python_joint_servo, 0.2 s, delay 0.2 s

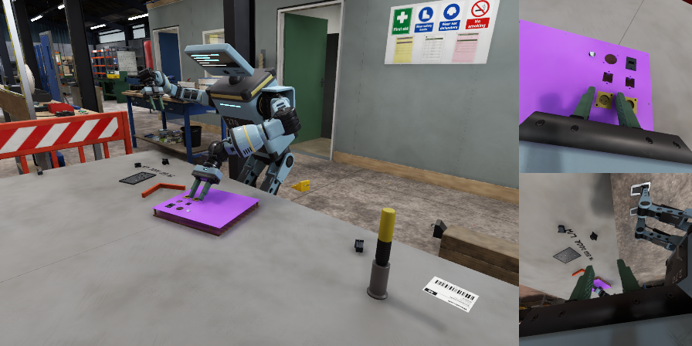R joints 123 83 -67 110 -55 96 124, 405 -367 295, 3 50 -86, -100 -1 -4, 42. L joints 117 55 -110 97 34 -52 -94, 660 376 47, 70 19 -69, 27 -96 0, 38. Torso joints 361. Base. Camera 1273 1350 523, -66 -68 -32, -71 70 0
right.servo_j([2.138, 1.450, -1.165, 1.913, -0.962, 1.671, 2.167])
right.gripper.move(0.042)
left.servo_j([2.037, 0.958, -1.911, 1.685, 0.587, -0.912, -1.643])
left.gripper.move(0.038)
torso.move(0.361)
base.move(0.000, 0.000, 0.000)

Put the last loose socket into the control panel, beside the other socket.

left.servo_j([2.040, 0.959, -1.911, 1.689, 0.589, -0.915, -1.645])
left.gripper.move(0.042)
